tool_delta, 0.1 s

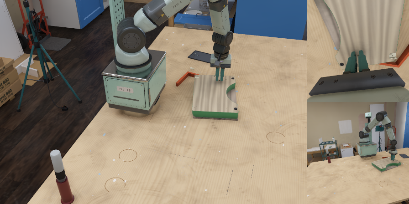R 284 919 1462, 1 100 4, -99 0 17, 11. Camera 1749, -3 58 81, 100 5 0

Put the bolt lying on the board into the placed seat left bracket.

R500500508500500500500
